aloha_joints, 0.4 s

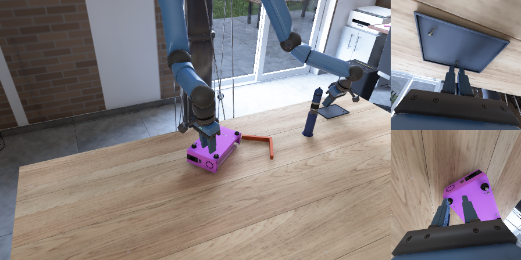R joints 6 23 74 8 -101 -111, 564 -235 875, -5 15 -99, -96 -28 1, 32. L joints 41 24 54 -14 -100 147, 354 525 793, -42 -5 -91, 13 -99 -1, 10. Torso joints 745. Base. Camera 1356 -606 1547, -77 31 -56, 37 93 0
[0.720, 0.427, 0.947, -0.236, -1.737, 2.558, 0.11, 0.104, 0.408, 1.294, 0.143, -1.770, -1.934, 0.34, 0.745, 0.000, 0.000, 0.000]

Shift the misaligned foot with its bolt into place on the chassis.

[0.720, 0.430, 0.941, -0.236, -1.735, 2.559, 0.11, 0.197, 0.254, 1.491, 0.196, -1.842, -2.015, 0.34, 0.745, 0.000, 0.000, 0.000]
